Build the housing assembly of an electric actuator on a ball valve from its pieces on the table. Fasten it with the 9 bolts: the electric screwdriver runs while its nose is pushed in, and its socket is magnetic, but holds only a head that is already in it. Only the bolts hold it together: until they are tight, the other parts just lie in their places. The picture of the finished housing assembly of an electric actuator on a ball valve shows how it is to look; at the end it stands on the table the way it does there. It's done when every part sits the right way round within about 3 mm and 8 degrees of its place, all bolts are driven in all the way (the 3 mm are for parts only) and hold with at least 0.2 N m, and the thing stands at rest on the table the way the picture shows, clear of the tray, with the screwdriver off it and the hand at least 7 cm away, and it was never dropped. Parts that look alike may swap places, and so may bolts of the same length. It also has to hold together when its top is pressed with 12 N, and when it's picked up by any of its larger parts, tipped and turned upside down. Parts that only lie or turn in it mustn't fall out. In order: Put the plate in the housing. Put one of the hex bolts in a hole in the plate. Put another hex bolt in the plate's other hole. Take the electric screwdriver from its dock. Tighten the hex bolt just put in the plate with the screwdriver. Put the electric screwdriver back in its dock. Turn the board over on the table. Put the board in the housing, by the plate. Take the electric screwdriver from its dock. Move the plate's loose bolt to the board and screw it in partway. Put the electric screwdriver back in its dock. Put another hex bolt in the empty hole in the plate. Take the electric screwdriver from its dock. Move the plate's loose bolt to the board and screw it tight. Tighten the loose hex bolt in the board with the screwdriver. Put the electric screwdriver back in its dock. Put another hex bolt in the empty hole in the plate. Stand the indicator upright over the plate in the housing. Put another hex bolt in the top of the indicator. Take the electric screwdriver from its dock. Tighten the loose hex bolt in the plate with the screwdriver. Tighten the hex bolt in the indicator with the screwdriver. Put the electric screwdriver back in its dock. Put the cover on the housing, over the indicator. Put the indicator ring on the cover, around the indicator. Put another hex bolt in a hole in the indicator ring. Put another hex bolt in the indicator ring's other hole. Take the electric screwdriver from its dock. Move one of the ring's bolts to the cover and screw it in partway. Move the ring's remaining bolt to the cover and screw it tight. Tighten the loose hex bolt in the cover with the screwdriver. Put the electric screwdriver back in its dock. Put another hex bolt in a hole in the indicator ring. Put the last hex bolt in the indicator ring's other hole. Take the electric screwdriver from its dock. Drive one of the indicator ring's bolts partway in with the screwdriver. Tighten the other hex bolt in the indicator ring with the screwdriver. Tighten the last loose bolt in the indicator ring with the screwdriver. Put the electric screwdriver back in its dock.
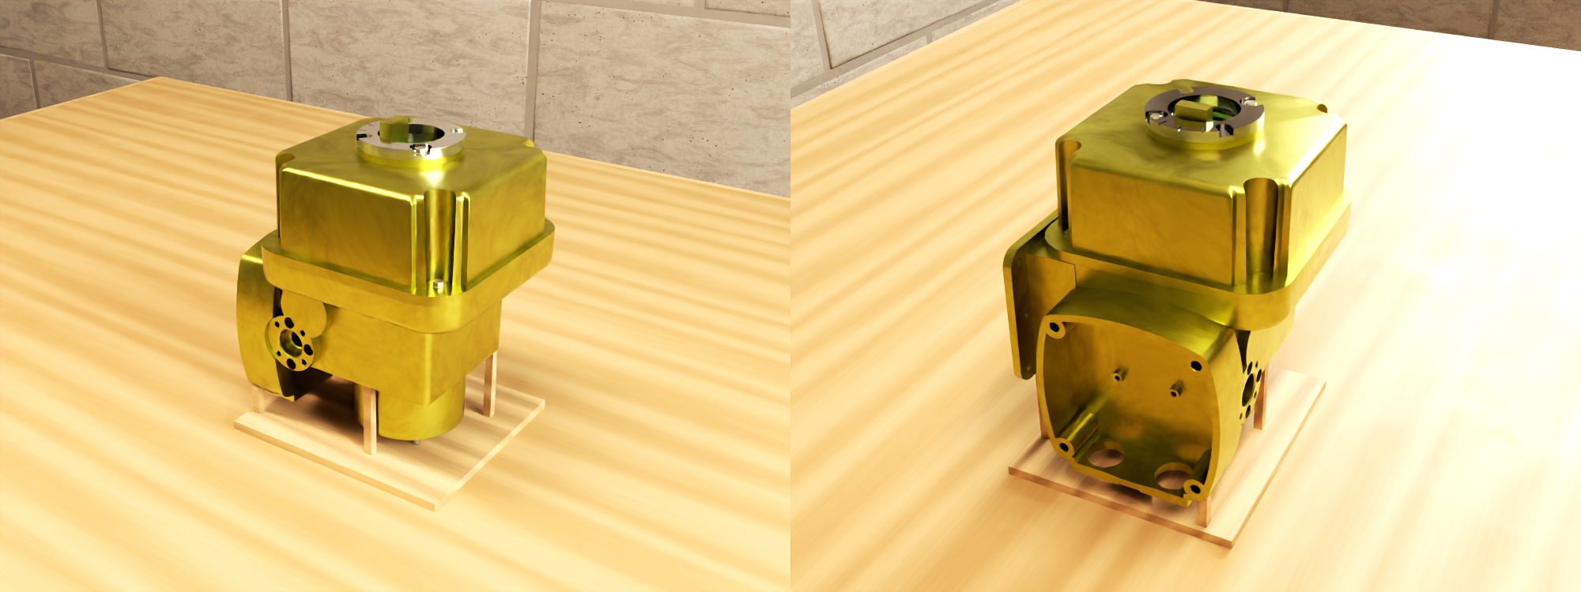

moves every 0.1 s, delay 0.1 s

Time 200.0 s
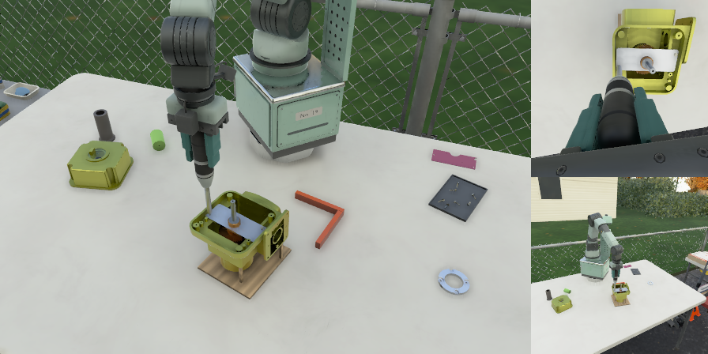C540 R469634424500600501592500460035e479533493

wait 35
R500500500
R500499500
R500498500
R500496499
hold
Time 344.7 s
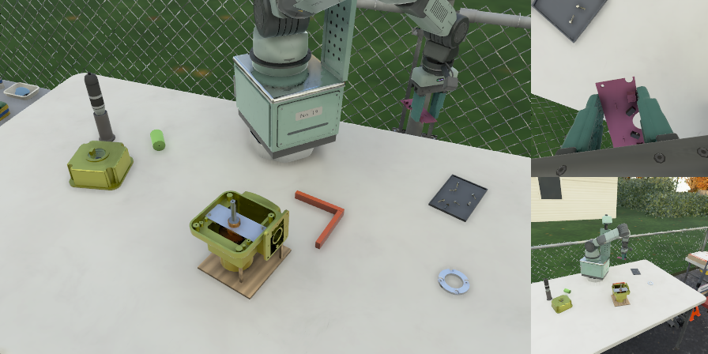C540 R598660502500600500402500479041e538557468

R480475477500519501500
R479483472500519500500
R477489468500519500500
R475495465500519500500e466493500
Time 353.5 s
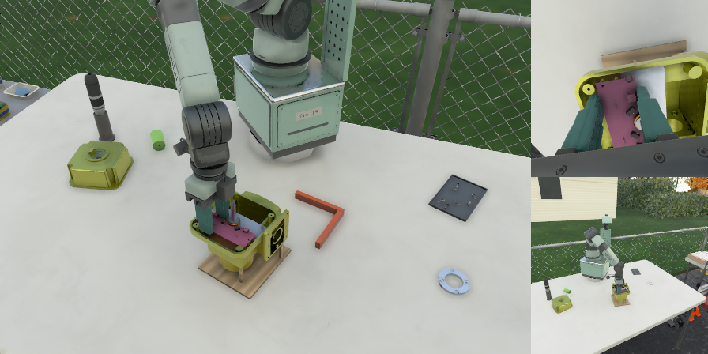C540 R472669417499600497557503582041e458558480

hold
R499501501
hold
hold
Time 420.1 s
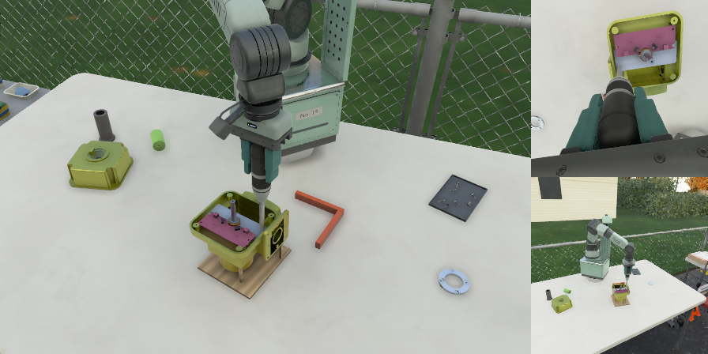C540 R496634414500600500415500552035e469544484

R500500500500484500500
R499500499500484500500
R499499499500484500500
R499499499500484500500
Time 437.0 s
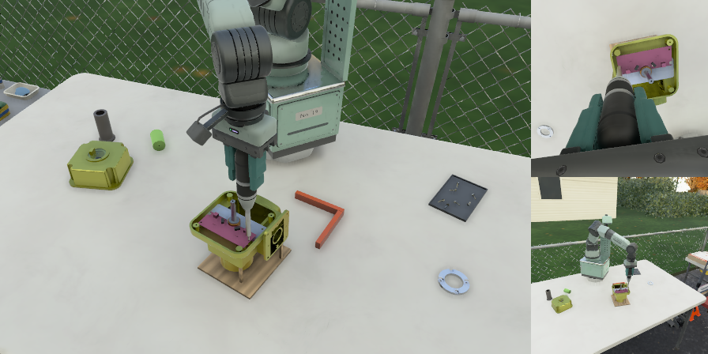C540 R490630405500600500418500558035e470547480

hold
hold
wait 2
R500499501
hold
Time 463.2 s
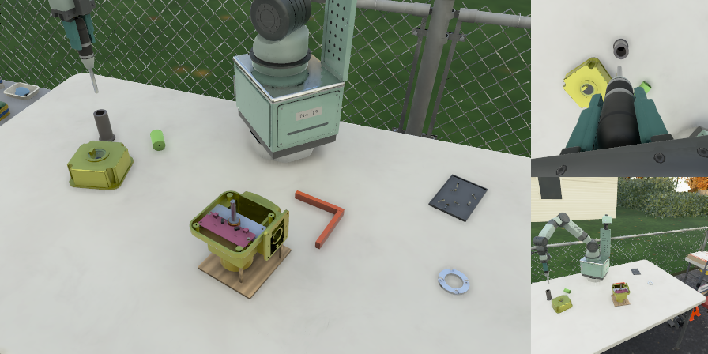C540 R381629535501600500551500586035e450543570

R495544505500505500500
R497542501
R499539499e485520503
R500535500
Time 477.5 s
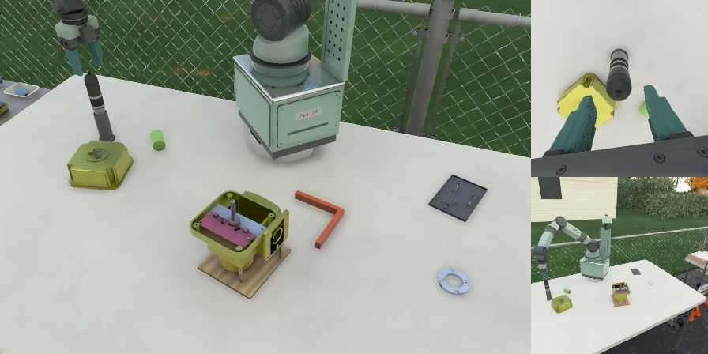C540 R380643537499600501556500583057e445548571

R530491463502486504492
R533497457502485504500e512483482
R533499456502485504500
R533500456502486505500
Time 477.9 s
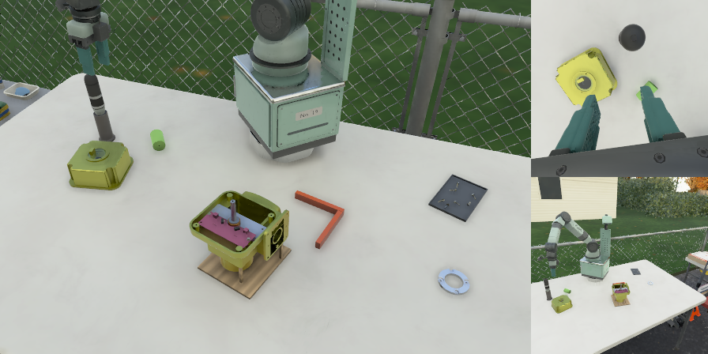C540 R392638522493600503538500593049e452538564

R533501456501486505497
R534502456500485504500
R533502456500485504500
R533501457501486505500e506492476
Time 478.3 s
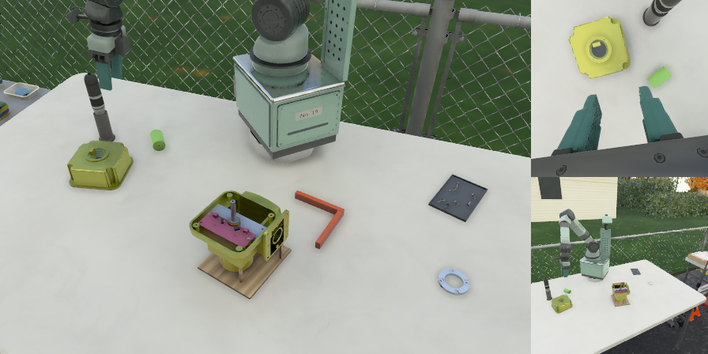C540 R406638504485599503518500598046e456532554

R533499457500486505497
R533499456500486505500
R532499456499486505500
R533498458499486505500
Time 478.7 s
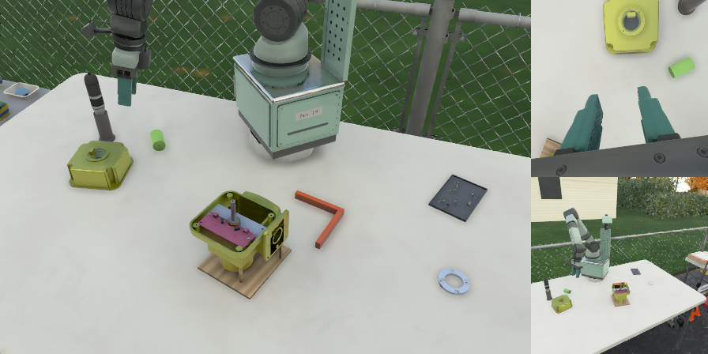C540 R420638485477597500497499600043e459529543

R536498458499485505497
R538498461499485504507e506498477
R538499464499485504500
R542500468498485504500
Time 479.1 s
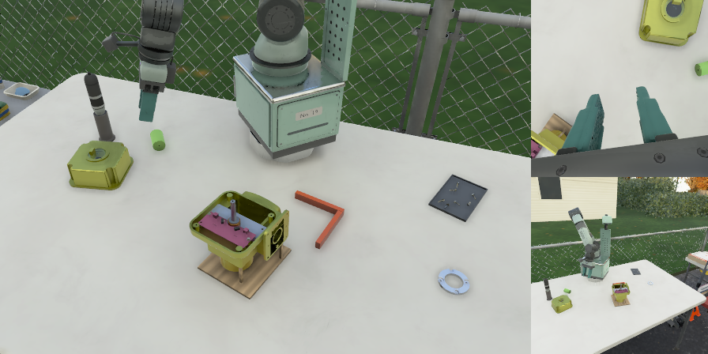C540 R434637468471596493476499597040e462527533

R545501472498486505496
R550500476497486505500
R551500480497486504495e516495483
R553500482497485504500
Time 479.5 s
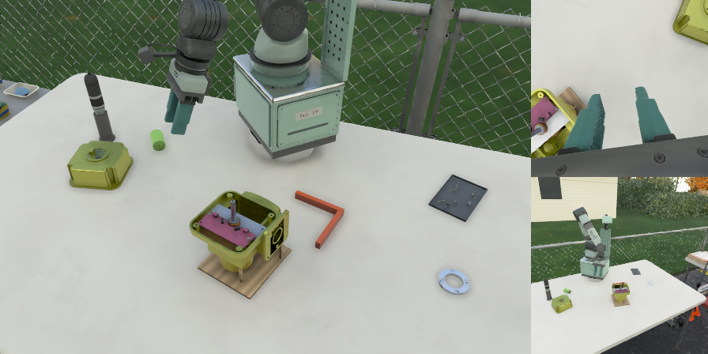C540 R452637456467593484457500590036e468525523

R553500483498485504500
R553499483497485504500
R552499482497486503497
R553499482497486503507
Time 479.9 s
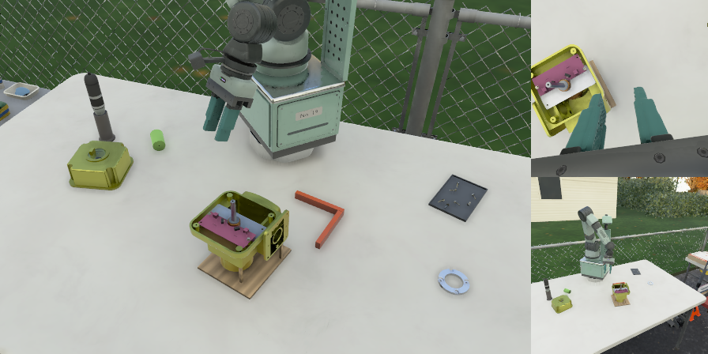C540 R475637448465590474438499579035e475524516

R554500484496486503500e509505475
R555501484496485503500
R553501484496485503497
R553500486496485503507
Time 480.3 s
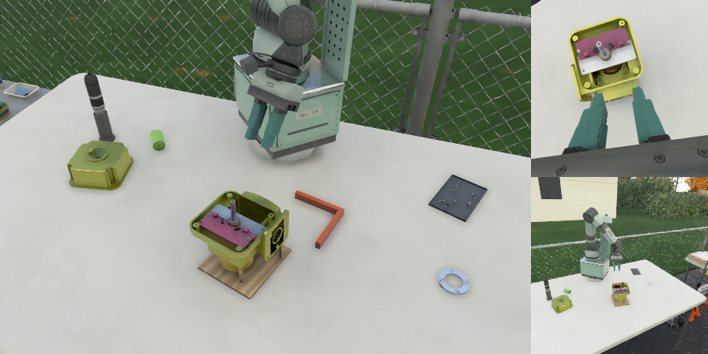C540 R497637441468587462423500564032e479526505

R554499490496485502500
R553499497495486502500e516506479
R551498504495486502500
R551499511495485502500
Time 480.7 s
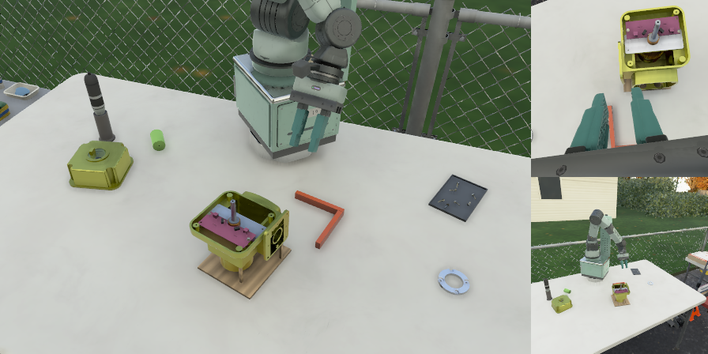C540 R519637437473583451412500547029e486529495

R550499517495485501497
R551499522495485501500e525503489
R550499524496486501500
R550500526496486501500
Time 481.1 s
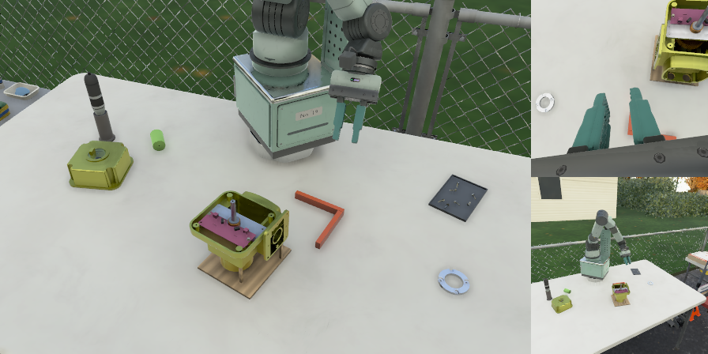C540 R541636443483578440404500527026e496530490

R550501526495486501500
R550500525495485500500e534509487
R551499525495485500500
R551499524495486500503
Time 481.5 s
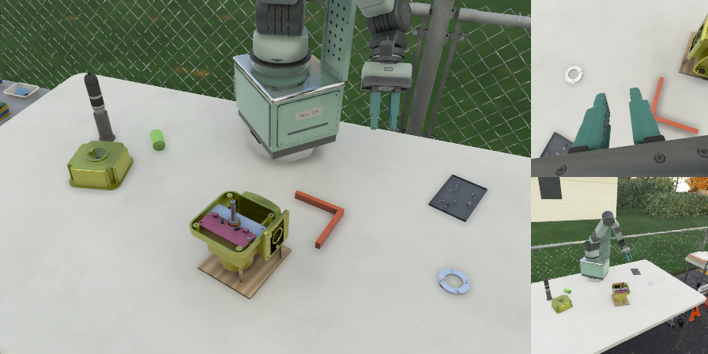C540 R562636454496574432400500506026e510533485

R551500524495486500500
R548505522495486499500e537517489
R544512520495485499495
R539520515495485498500
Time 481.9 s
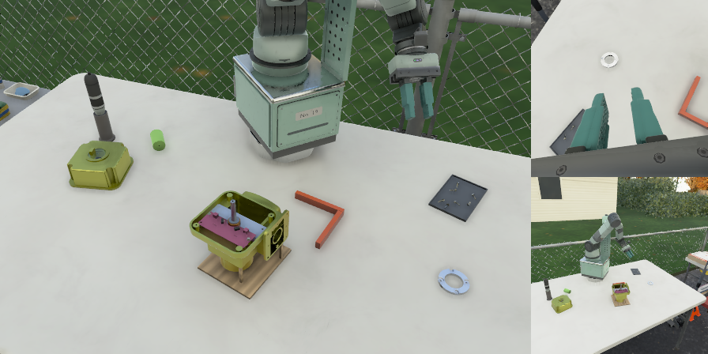C540 R583636463510568428401500486029e526538481

R535526510495485498500
R530536504496485498500
R525543499496486498500
R522548497496486498500
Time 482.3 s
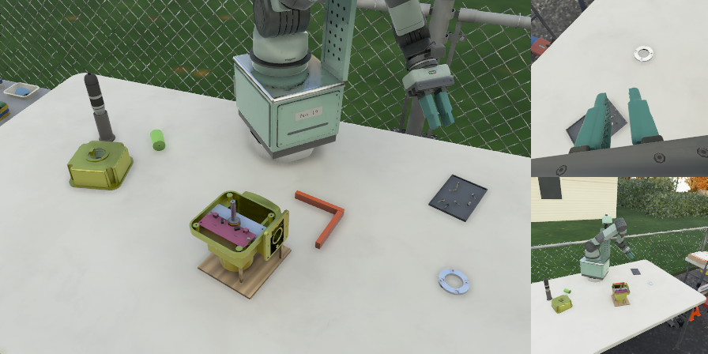C540 R598647468527563427406500465024e541550474

R520549496495485497500
R519552496495485497500
R518552497496485497500
R518550497497486497500
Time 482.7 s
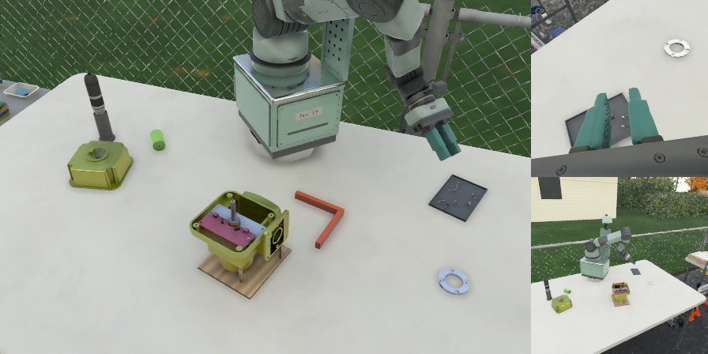C540 R607668467544557431415500447024e551571466

R518546496497487497500
R515538496497489497500e508536495
R512531497497491498500
R508523499499494499500
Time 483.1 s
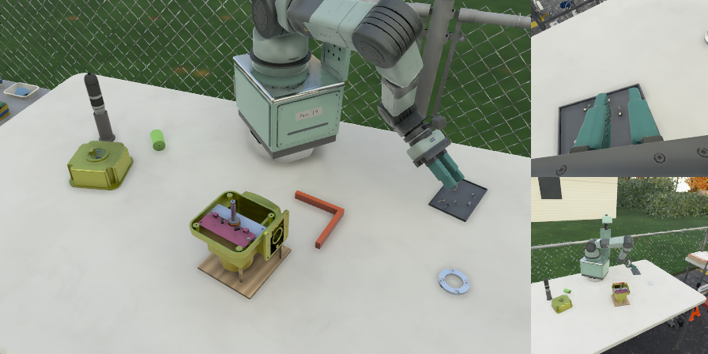C540 R615687465558552437427500432024e555590462

R504516499500497499500
R501509499
hold
hold
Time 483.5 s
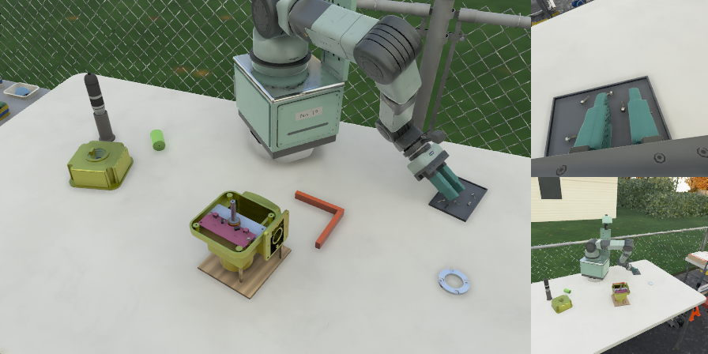C540 R617694465563550440431501428024e556597461

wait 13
R500500500500500500503
R501500499
R502501499500500500494
R502501498
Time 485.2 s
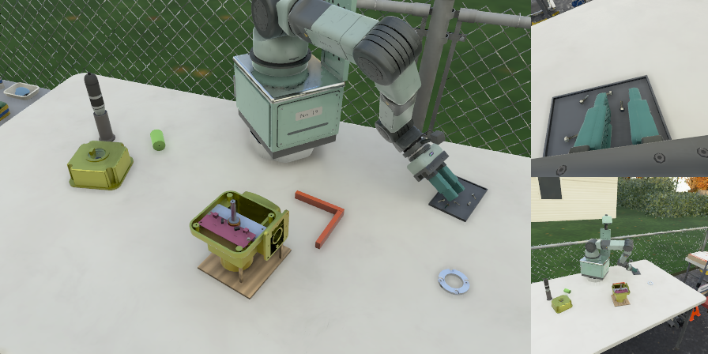C540 R617694465563550440431501428024e556597461

R502502498500499500489
R503503498
R502504498
R501504499
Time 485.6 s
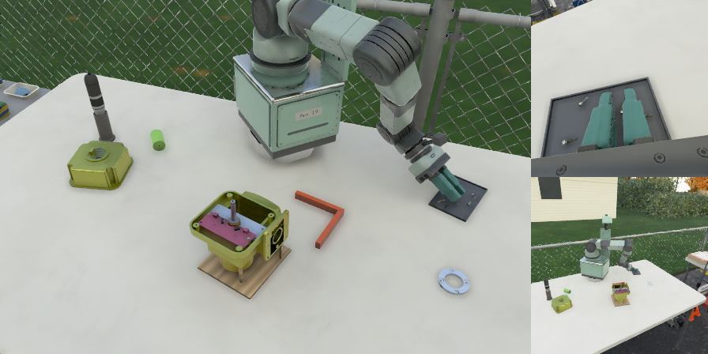C540 R618695464563550441431501427014e556598461

R500503499
R501503500
R500503500500500500503
R500503500
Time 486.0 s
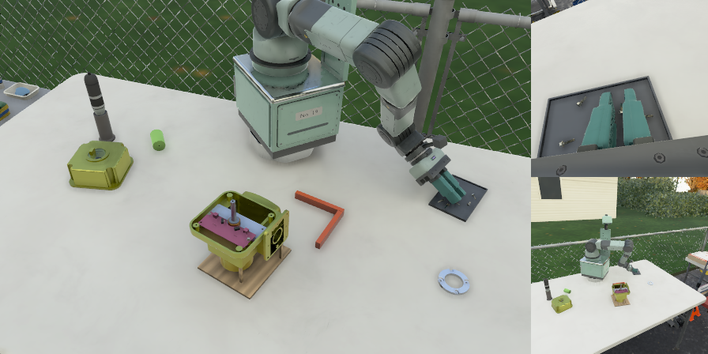C540 R619696464563550441431501427014e556599461

R499502500
R500502500500500500496
R500503500
R500503500
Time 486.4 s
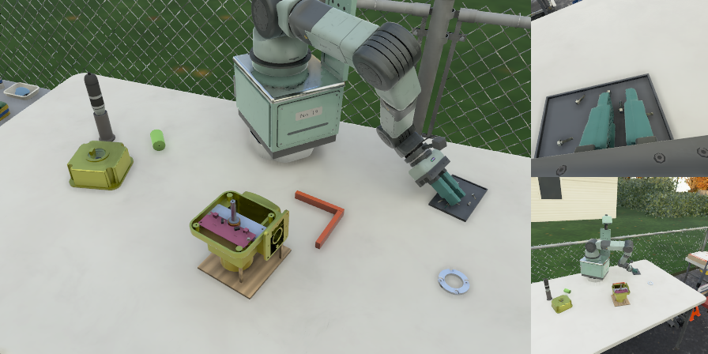C540 R618698464563550441431501427017e556600461

R500500500500500500506
hold
hold
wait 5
R500500500500500500487
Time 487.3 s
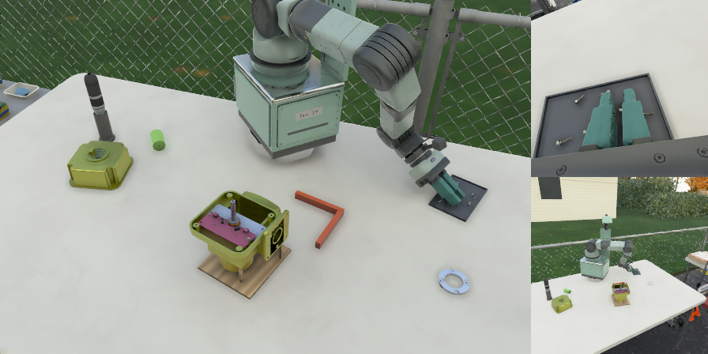C540 R619698464563550441431501427013e556600461

hold
hold
hold
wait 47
R500498500
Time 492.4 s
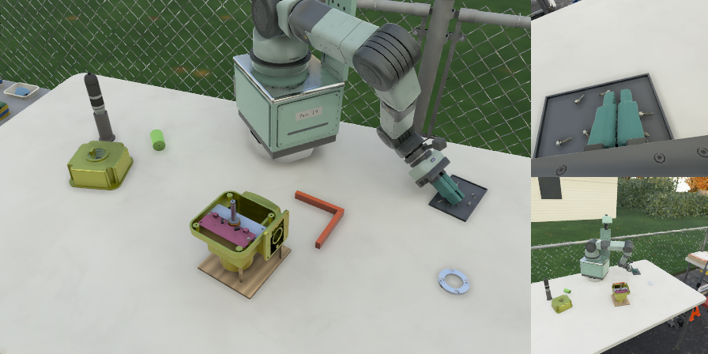C540 R619698464563550441431501427006e556600461

R500492500
R499485499501499501500
R496476499503495504500
R494470498506491508500
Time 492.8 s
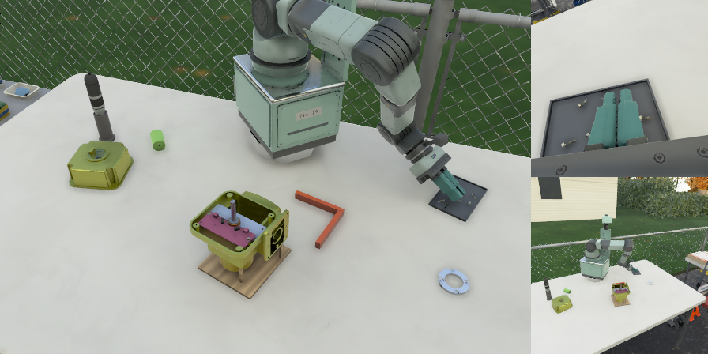C540 R618694464563551442432500427006e555597461

R492467498508489511500e476437504
R490467498509487512500
R488466498509487512500
R487467498508487513500
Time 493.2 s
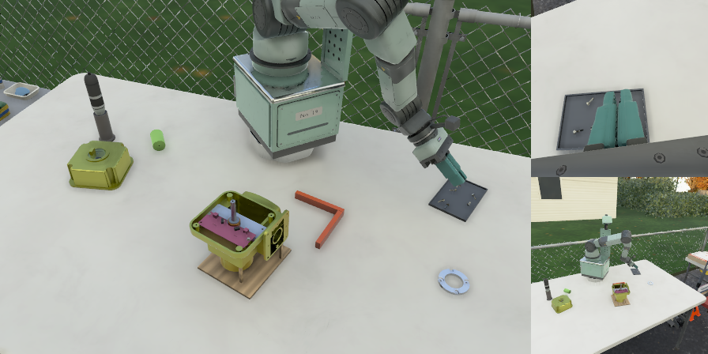C540 R614680463563566459445500416006e546574462

R486467497507487513500e479443527
R484467496506486513500
R481470495506486513500
R479475495505485513500
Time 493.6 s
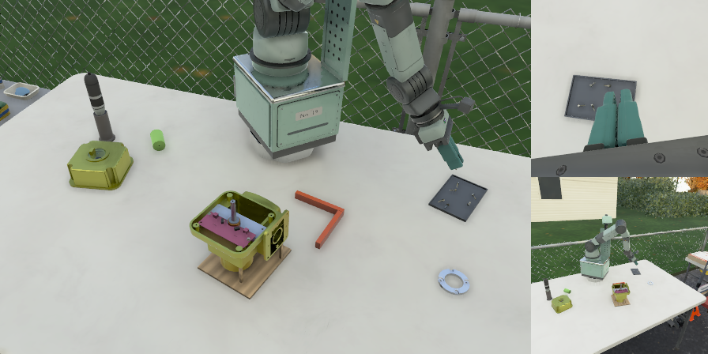C540 R608666462555580477462500407006e536550472

R478479493503485512500
R476485493502484511500
R473489491502483510500
R470493489502483509500
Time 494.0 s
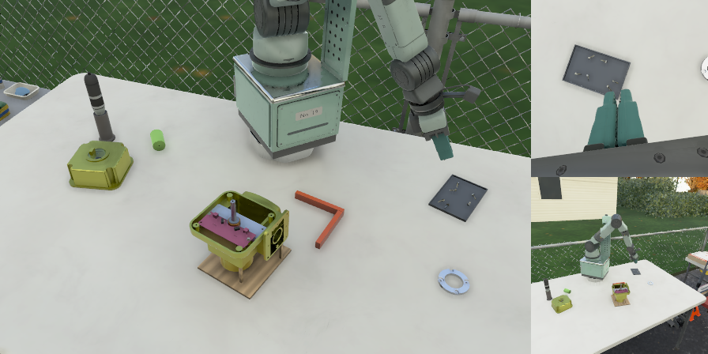C540 R598658459544589492484499401006e530539481

R470497488501483508500
R469499488500482508500
R468500488499482508500
R468501487499482508500
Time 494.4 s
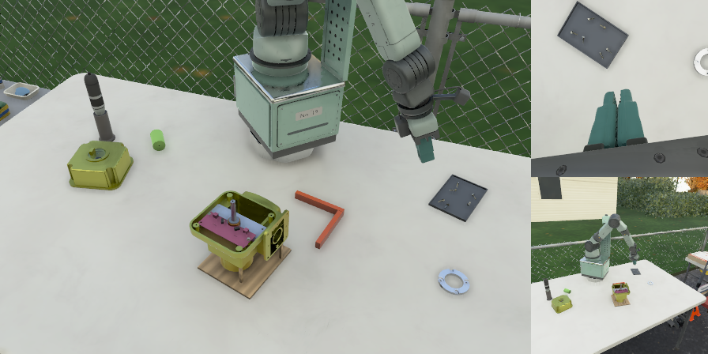C540 R585657454534594503509500400006e523538480

R466501487498482508500e487502495
R467501487498482508500
R466501487497482508500
R468502487497482507500
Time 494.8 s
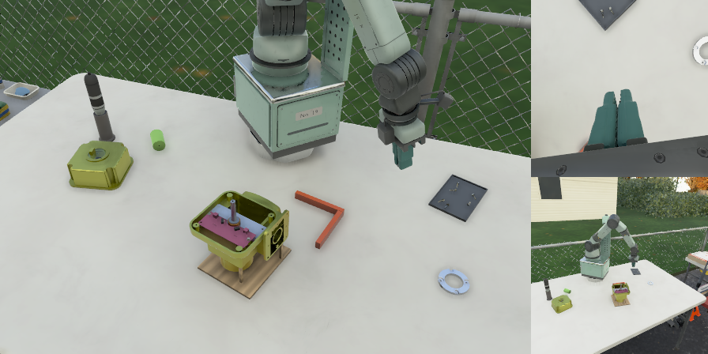C540 R571657449522597508535500406006e518538479

R468501487496482507500
R469501486496482507500
R469501486496482506500
R470501486497482505500
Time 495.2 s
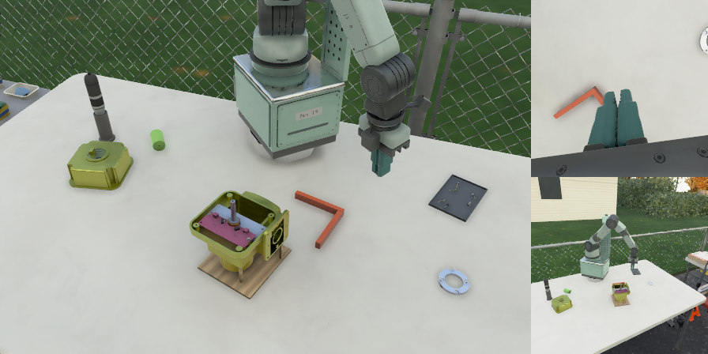C540 R558658444510599507558500419006e515538478

R472501487497482504500
R473500487496481503500
R475500488497481502500
R476500488498481502500
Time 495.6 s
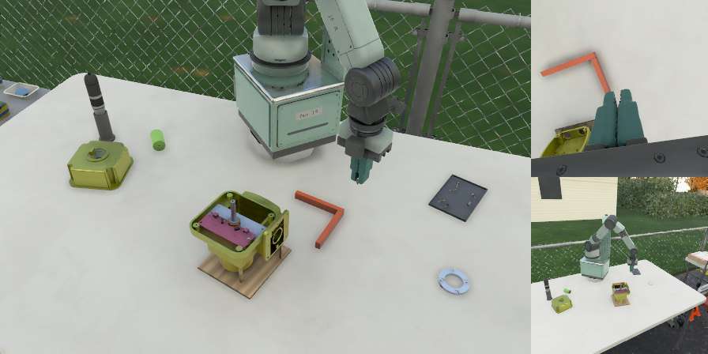C540 R546658438504600504578499437006e510538478

R477500489498481502500
R477500490498481501500
R477500490499481500500
R478500489499481500500
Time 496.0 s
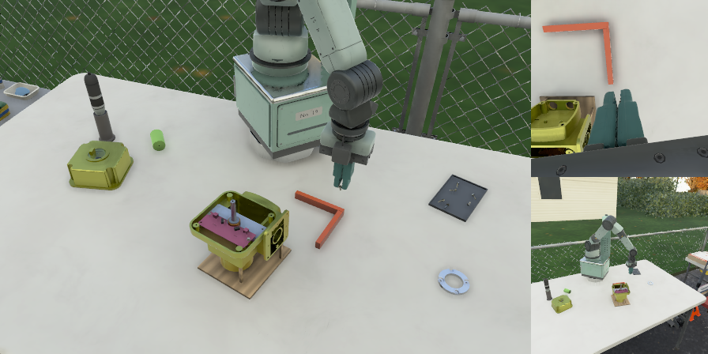C540 R536658434501600502592500461006e504539477

R478500490499480501500e479505498
R478500490499480501500
R478500489499481500500
R479500489499481500500
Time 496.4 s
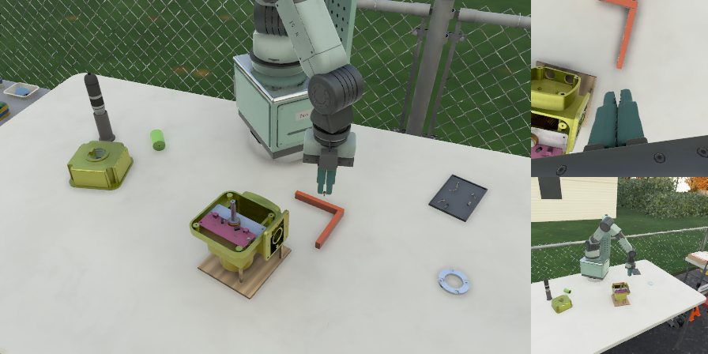C540 R527658430500600501599500489006e495541476

R479500489499480500500
R479500490499480500500
R479499490499480500500
R479499490498481500500
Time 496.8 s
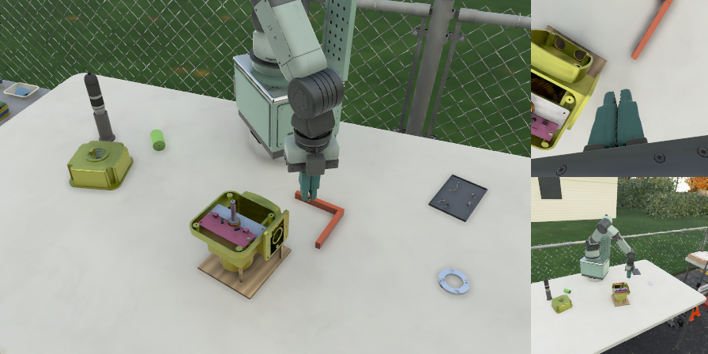C540 R518658425500600500598500517006e487543476

R478500490499481500500
R477501490499481500500
R477501489499480499500
R478502490499480499500
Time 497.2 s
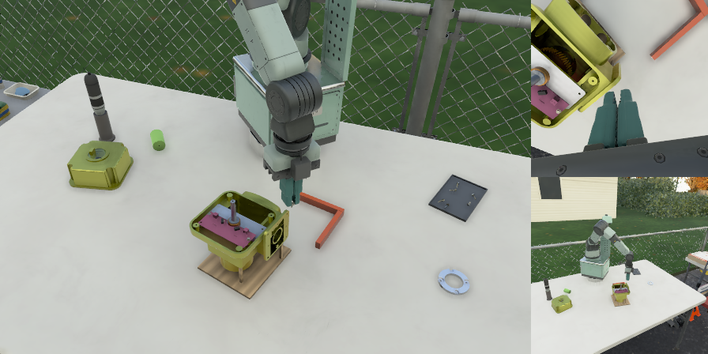C540 R509658421501600498590500544006e480546476

R479501490499481499500
R479501491499481500500
R478501491499480500500
R481503492499481499500
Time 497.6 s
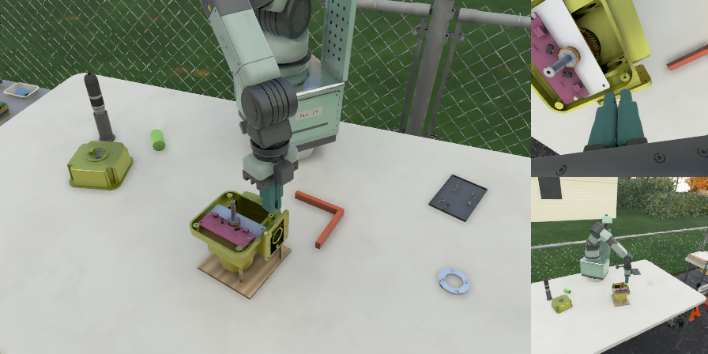C540 R500658417502600497573500568006e471550477

R487510495499485500500
R493516497500489500500
R498516499500494500500
R499513500
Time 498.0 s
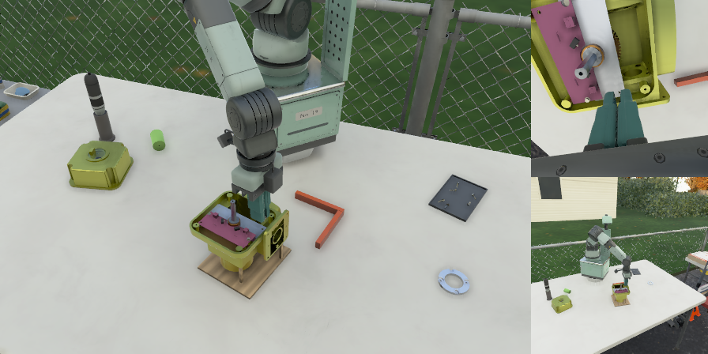C540 R495663415504600498558500581006e465555476

R500507500
R500503500500500500500
hold
hold
hold
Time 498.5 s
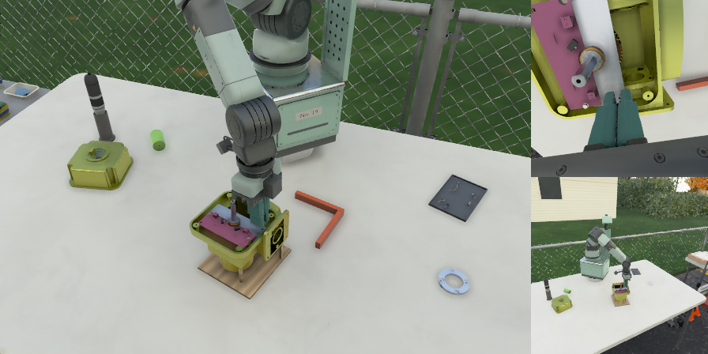C540 R495666415504600497558500582006e465557475

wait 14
R499502500
R499504500
R499504500
hold
hold
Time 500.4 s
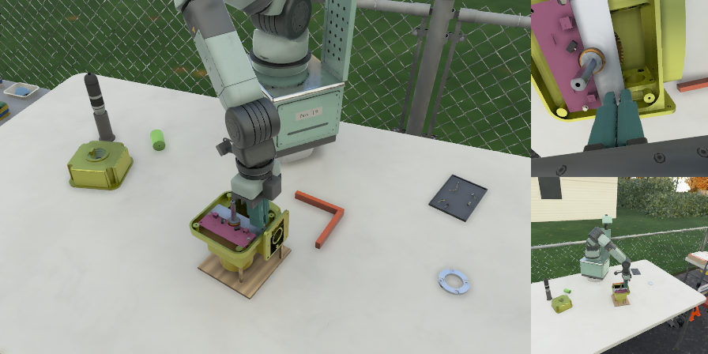C540 R495667415504600498558500582006e465558474

R500500500
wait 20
R500502500
R500503500
R500503500
R499502500
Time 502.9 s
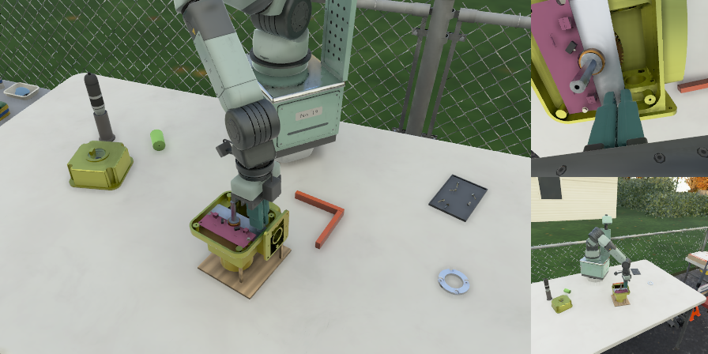C540 R495668415504600497558500582006e465558474

R499502500
hold
R499502500
R500502500
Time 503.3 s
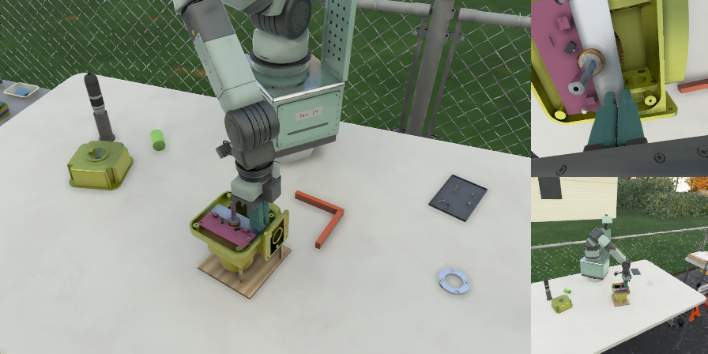C540 R495668415504600497558500582006e464558474

R500501500
hold
hold
hold
